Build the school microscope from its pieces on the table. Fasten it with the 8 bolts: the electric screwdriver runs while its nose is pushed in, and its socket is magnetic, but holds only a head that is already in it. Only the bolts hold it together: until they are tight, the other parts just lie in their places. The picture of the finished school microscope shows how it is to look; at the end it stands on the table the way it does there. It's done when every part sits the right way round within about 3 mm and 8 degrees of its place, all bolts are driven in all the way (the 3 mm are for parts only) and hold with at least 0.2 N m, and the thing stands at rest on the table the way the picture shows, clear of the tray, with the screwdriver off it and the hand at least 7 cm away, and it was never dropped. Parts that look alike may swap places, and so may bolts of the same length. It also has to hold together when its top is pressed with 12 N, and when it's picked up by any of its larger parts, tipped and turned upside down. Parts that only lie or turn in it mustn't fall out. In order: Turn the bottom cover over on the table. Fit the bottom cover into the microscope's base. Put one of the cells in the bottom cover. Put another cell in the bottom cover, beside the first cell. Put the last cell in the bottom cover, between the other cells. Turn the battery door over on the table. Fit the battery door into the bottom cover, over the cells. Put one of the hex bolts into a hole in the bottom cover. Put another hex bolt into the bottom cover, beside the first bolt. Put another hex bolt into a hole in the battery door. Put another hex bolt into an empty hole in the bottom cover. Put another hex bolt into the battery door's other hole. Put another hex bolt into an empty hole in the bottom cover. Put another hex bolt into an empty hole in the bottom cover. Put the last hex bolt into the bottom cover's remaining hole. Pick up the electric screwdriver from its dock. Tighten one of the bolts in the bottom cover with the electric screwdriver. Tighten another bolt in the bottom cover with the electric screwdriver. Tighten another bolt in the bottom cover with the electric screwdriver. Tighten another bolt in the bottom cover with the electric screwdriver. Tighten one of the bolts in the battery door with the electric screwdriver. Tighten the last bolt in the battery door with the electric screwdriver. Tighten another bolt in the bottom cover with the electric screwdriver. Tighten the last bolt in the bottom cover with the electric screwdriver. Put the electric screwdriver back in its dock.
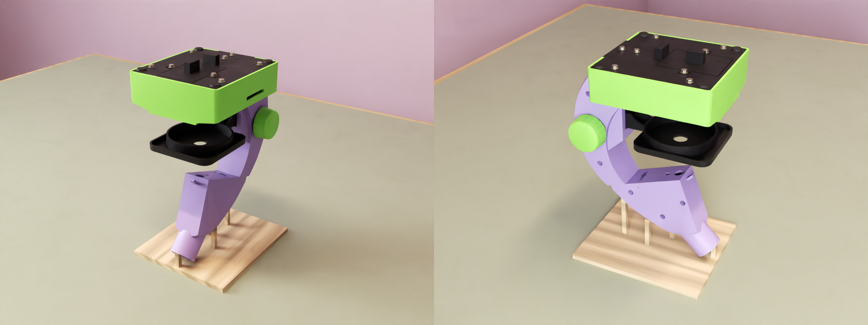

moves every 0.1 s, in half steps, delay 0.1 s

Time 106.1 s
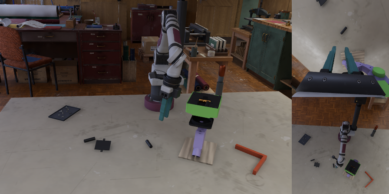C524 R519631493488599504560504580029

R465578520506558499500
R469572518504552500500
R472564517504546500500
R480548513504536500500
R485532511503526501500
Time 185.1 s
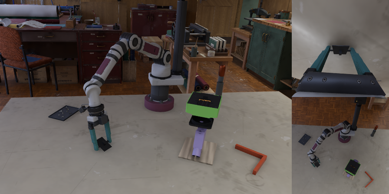C524 R458668497515598490561499579067

R498504501510500513500
R500502500505500507500
hold
hold
hold
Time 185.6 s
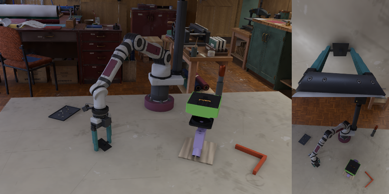C524 R458669498505600497561499579067

hold
R500500500500500500511
hold
hold
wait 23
R500498500502498504500
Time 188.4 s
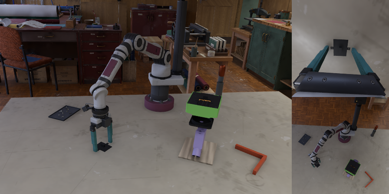C524 R458669498505600497561499579078

R498496501502496505487
R498494501505494507500
R498494501504494505500
hold
R500498500501500502500
